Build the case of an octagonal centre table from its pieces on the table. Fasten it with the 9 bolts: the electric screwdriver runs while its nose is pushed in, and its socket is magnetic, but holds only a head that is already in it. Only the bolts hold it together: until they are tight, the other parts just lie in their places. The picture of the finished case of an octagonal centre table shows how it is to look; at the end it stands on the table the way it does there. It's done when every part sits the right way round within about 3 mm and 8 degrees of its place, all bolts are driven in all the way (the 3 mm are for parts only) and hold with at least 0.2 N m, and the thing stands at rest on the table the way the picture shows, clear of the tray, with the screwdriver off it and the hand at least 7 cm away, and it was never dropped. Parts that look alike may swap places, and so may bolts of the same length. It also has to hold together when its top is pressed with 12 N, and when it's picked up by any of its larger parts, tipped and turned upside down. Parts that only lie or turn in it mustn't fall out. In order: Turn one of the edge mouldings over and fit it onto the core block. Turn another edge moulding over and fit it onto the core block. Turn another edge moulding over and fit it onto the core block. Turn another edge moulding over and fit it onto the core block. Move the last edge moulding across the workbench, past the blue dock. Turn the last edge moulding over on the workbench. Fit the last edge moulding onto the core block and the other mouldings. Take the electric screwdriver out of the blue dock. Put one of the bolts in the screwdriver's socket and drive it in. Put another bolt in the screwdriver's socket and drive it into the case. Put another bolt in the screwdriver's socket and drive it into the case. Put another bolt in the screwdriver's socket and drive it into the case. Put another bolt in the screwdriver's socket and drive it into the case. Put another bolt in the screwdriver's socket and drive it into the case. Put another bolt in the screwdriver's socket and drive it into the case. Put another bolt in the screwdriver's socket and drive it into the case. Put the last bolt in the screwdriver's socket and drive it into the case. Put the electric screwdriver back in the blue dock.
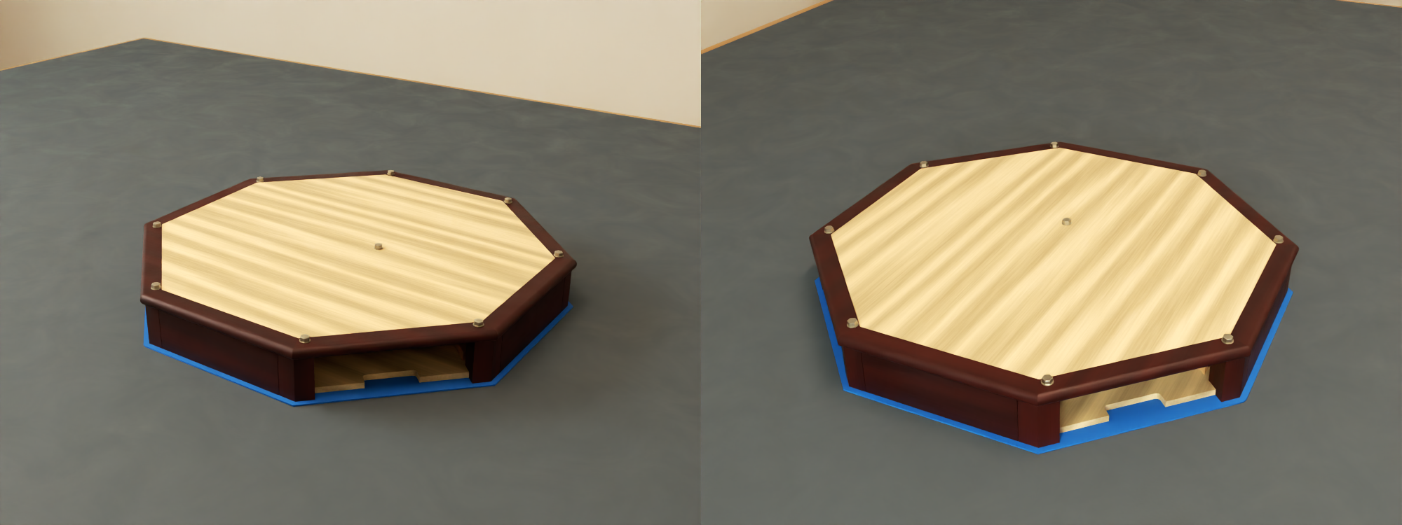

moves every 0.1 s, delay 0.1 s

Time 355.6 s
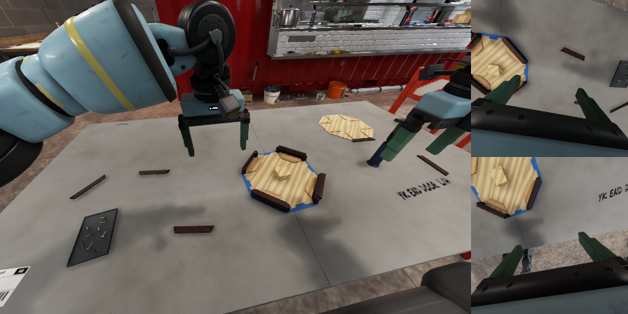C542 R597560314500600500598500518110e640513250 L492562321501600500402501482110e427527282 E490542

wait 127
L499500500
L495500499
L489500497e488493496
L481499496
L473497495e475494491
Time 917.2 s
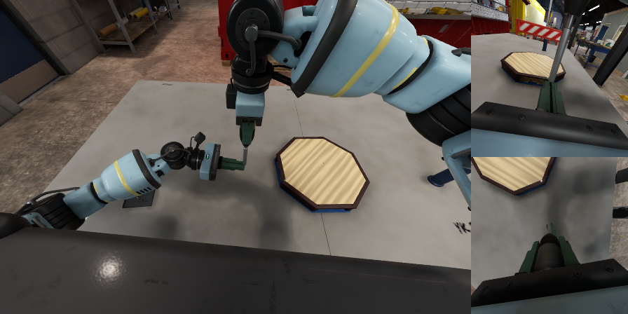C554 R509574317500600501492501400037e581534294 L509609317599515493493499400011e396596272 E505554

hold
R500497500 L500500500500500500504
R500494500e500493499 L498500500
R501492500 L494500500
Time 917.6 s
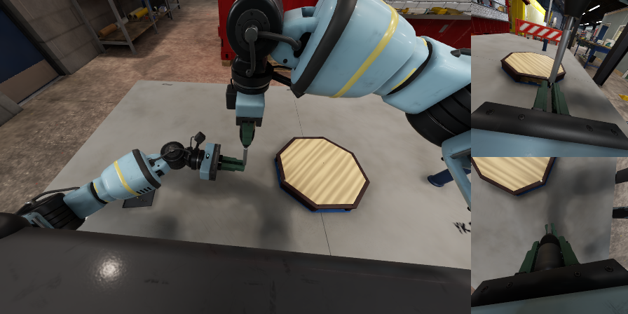C554 R509573317500600500492500400037e581533294 L509609317599515492492499400010e396596272 E505554

R507490501e506490498 L488500499503500502500
R513489503 L483500498506501504500e484491499
R521489504e517485493 L476497498510503507500
R528489506 L469495498515504510500
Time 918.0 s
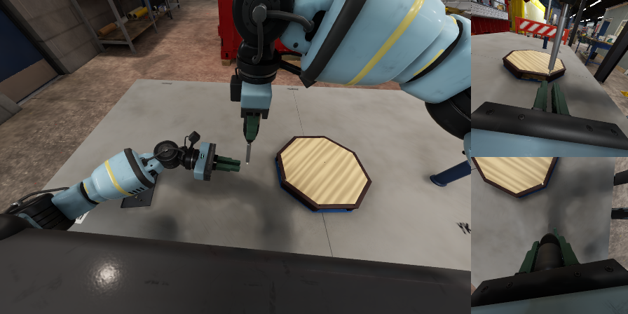C554 R513568317500600501492501400037e586527291 L503607317598520493491506401010e389590271 E505554

R537497507e529497490 L462502494518507514500
R543496508 L458499494522509517500
R546499509 L456500493524511519500
R546502509 L455502493524513519500
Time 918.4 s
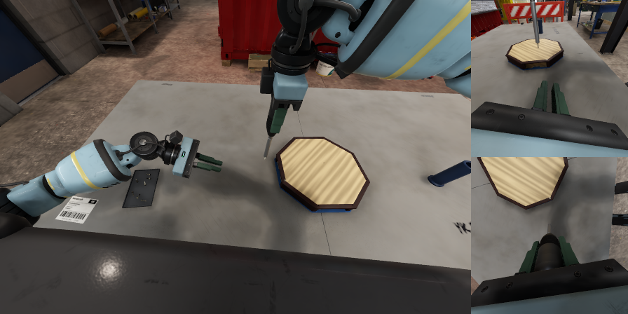C554 R530567321500600501492501400037e600528286 L486607315590544492476531408010e377578268 E505554

R545503508 L453502493524515520500
R545503507 L452503492522517520500
R546505508 L452505492520519520500
R546507509 L453506492519520520500
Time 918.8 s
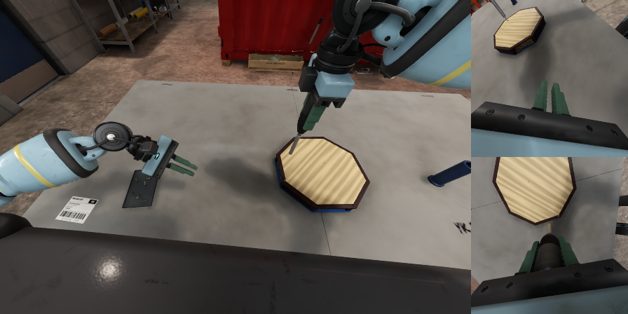C554 R551569325500600501492501400037e613531279 L465608311570571493445549432010e368567262 E505554

R546509509e523505482 L452507492518522521500
R545510508 L452509493515523521500
R543513507 L452511493513524521500
R540517507 L453513493511525521500
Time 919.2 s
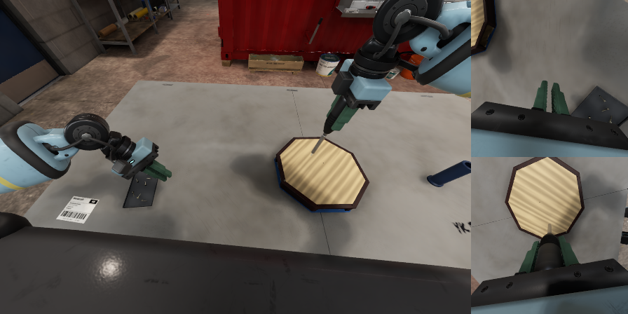C554 R571575329500600500492500400037e623535271 L444613308543590496414539469010e364560257 E505554

R534518506500500499500 L455514495509525520500
R527520505 L458515496507524519500
R519518504 L464514496505520517500
R512514503 L472512497504516513500
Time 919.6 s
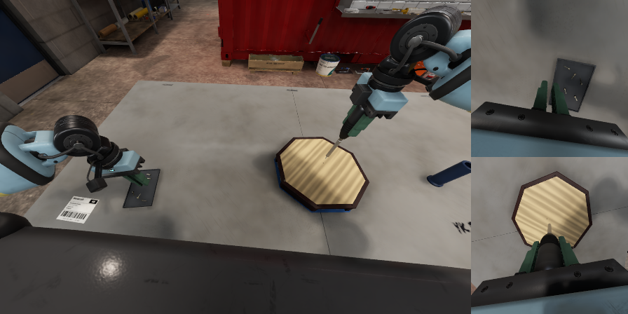C554 R585583331500600500492500400037e627540267 L425619306513599498401513507010e361557253 E505554

R506509501 L481510497502511509500
R503505500 L488507498501507506500
hold
L499501500500501501500
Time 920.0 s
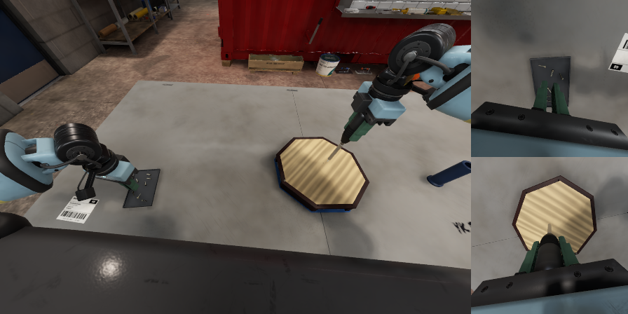C554 R587587332501600500492500400037e628541266 L417622305501600500403501522010e361557252 E505554

R499499500
L500500500
hold
hold
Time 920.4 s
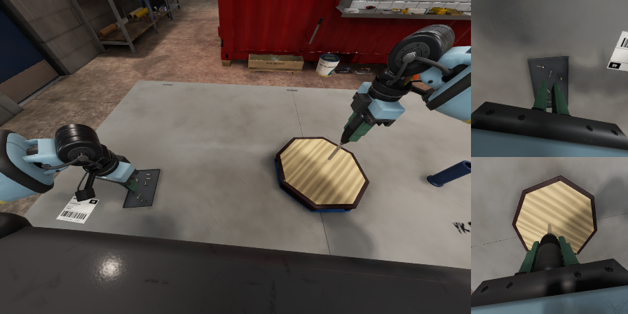C554 R587587332501600500492500400037e628541266 L417623305501600500403500523010e361557252 E505554

hold
hold
hold
hold
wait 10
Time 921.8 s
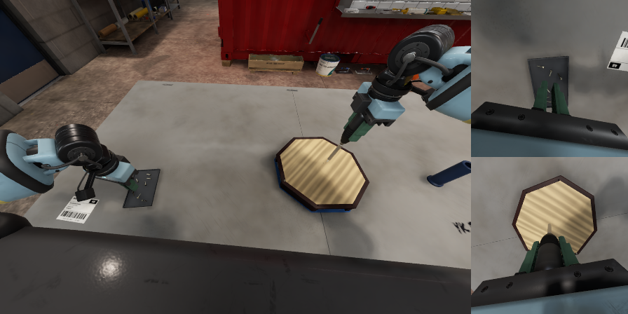C554 R587587332501600500492500400037e628541266 L417623305501600500403500523010e361557252 E505554

hold
hold
hold
hold
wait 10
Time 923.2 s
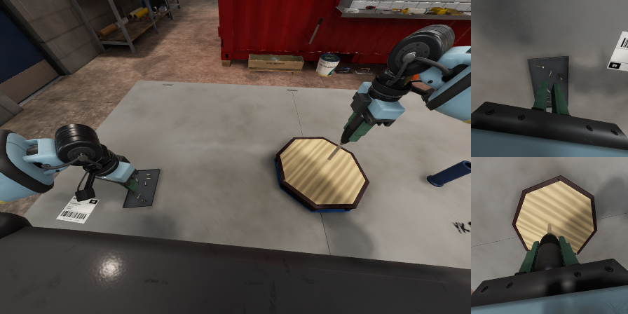C554 R587587332501600500492500400037e628541266 L417623305501600500403500523010e361557252 E505554

hold
hold
hold
hold
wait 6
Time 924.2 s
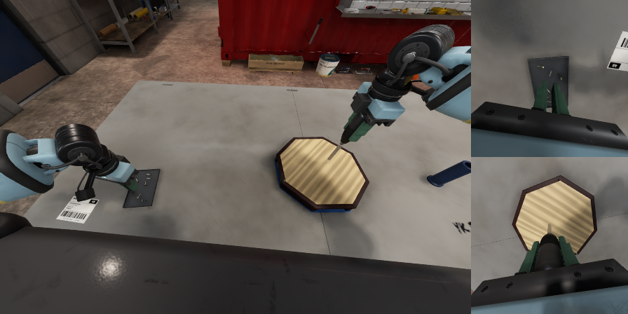C554 R587587332501600500492500400037e628541266 L417623305501600500403500523010e361557252 E505554

hold
hold
hold
hold
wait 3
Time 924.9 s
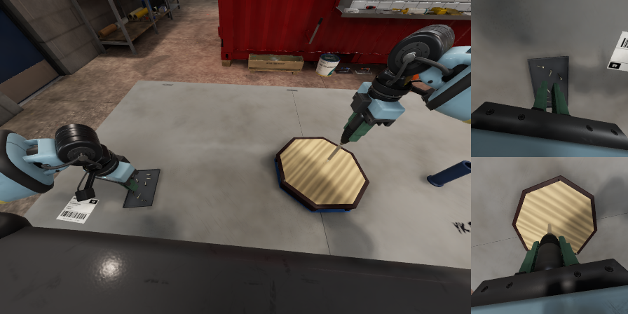C554 R587587332501600500492500400037e628541266 L417623305501600500403500523010e361557252 E505554

hold
hold
hold
hold
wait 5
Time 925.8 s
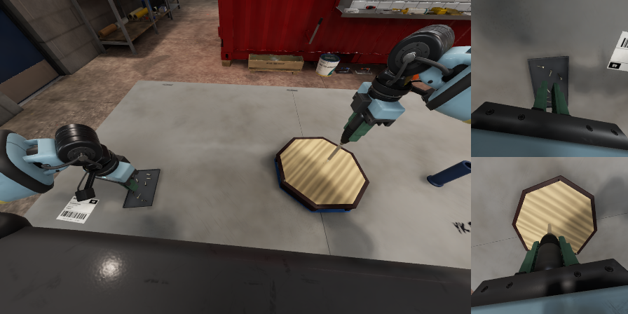C554 R587587332501600500492500400037e628541266 L417623305501600500403500523010e361557252 E505554

hold
hold
hold
hold
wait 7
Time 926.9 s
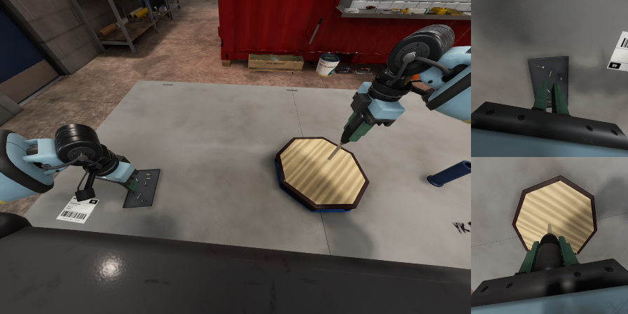C554 R587587332501600500492500400037e628541266 L417623305501600500403500523010e361557252 E505554

hold
hold
hold
hold
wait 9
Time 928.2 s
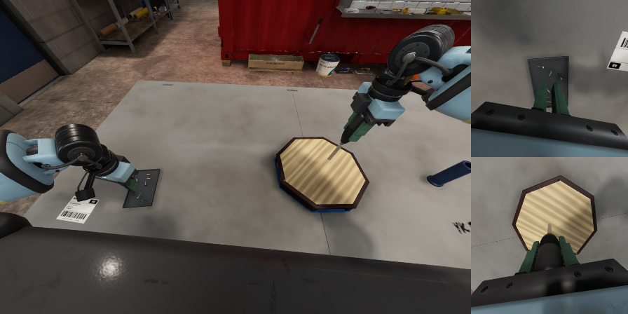C554 R587587332501600500492500400037e628541266 L417623305501600500403500523010e361557252 E505554

hold
hold
hold
hold
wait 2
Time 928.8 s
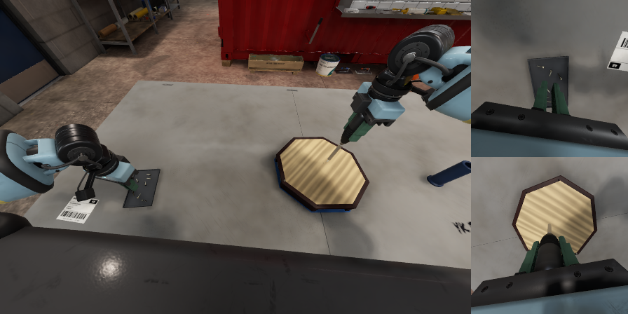C554 R587587332501600500492500400037e628541266 L417623305501600500403500523010e361557252 E505554

hold
hold
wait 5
R499500500 L500506499
R497502501 L500513499
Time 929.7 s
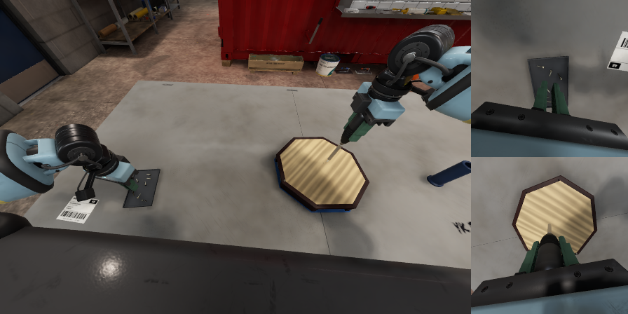C554 R587588332501600500492500400037e628541266 L417624305500600500403500523010e361558252 E505554

R496505501 L499520499500501500500
R496506501 L499524499
R497505501 L499522499
R499503500 L500516500
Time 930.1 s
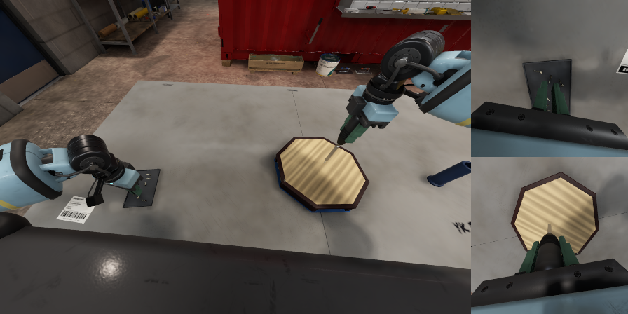C554 R586590332501600500492500400037e627542267 L417633304500600500403500524010e362561252 E505554

R500502500 L500510500
R500502500 L500506500
hold
hold
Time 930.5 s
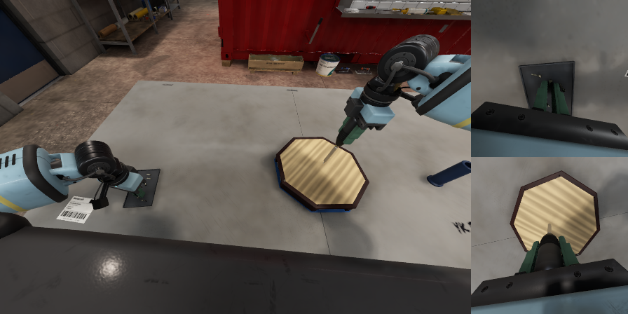C554 R586591332501600500492500400037e627543268 L417636304500600500403500523010e362562253 E505554

L500501500500500500490
hold
hold
hold
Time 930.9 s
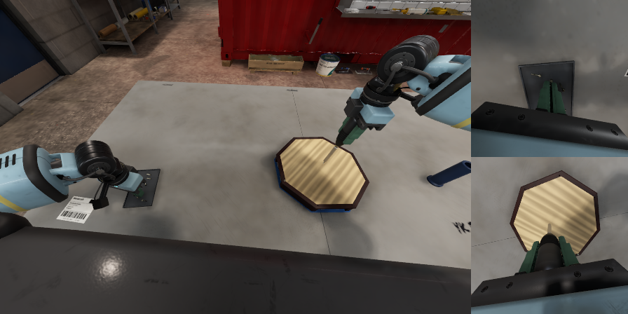C554 R586591332501600500492500400037e627543267 L417636304500600500403500523001e362562253 E505554

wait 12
R500500500
hold
R500501500
hold
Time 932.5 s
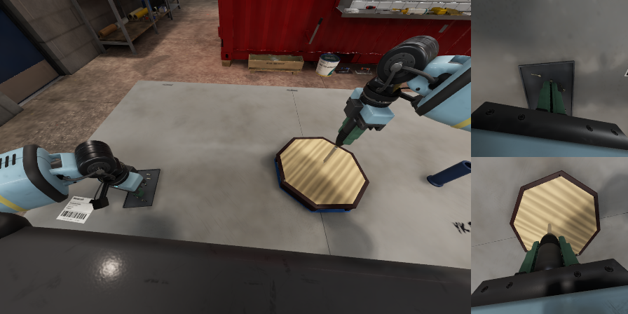C554 R586592332501600500492500400037e627543267 L417636304500600500403500523001e362562253 E505554

R500500500
hold
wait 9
R500501499
R500503499
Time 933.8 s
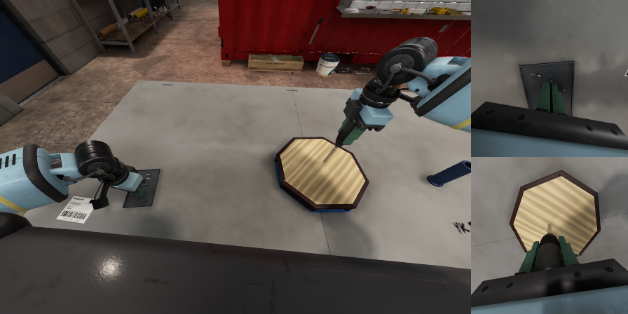C554 R586592332501600500492500400037e627543267 L417636304500600500403500523001e362562253 E505554

R500505500
R500505500
R500506500
R500506500
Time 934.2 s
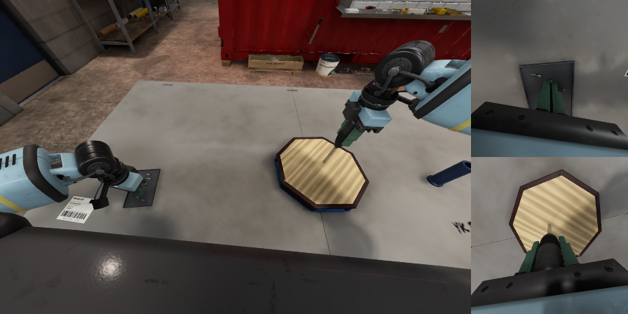C554 R586594332501600501492501400037e627544267 L417636305500600501403500523001e362562253 E505554

R500505500
R500505500
hold
R500505500
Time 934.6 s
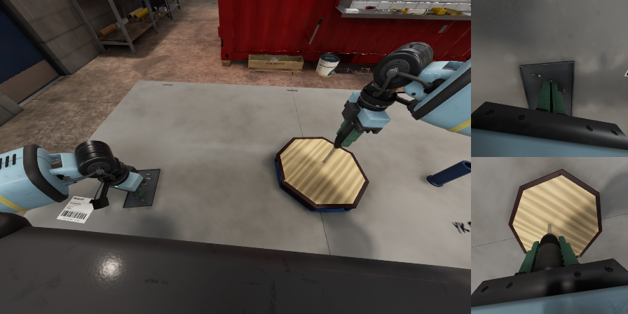C554 R586594332501600501492501400037e627544268 L417636305500600501403500523001e362562253 E505554

hold
R500506499
hold
hold
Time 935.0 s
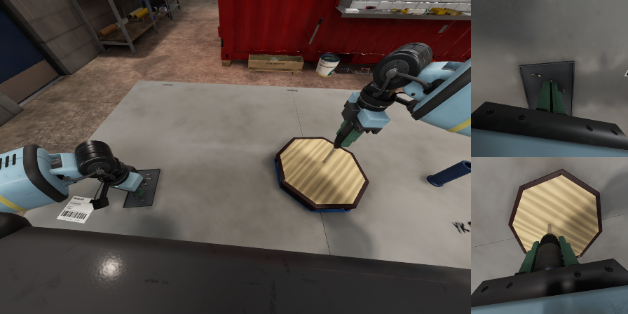C554 R586595332501600501492501400037e627544267 L417636305500600500403500523001e362562253 E505554

hold
R501505499
R501506500
hold
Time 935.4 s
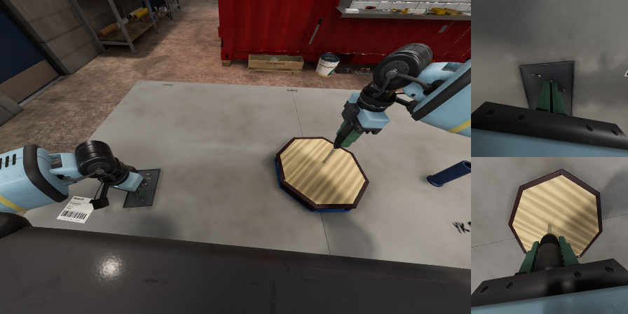C554 R586595332501600501492501400037e627544267 L417636305500600500403500523001e362562253 E505554

hold
hold
hold
hold
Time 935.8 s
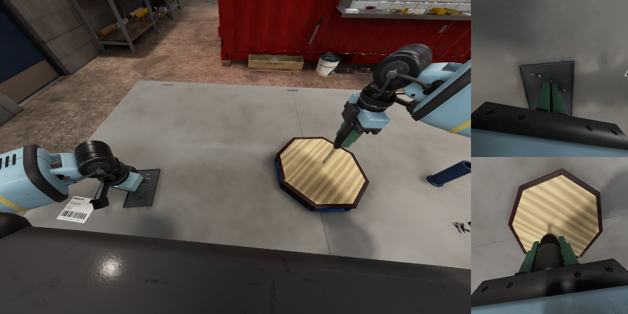C554 R586595332500600501492501400037e627544267 L417636305500600500403500523001e362562253 E505554

R500506500
hold
hold
hold
